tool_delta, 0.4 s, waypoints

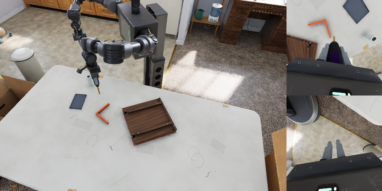R -543 999 1440, 1 100 0, -92 1 -38, 14. L -313 903 893, 1 100 0, -39 1 92, 33. Base. Camera 1166, 1 76 65, 100 -1 0

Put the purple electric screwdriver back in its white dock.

R500500500 L508654497500500500467 B500500500
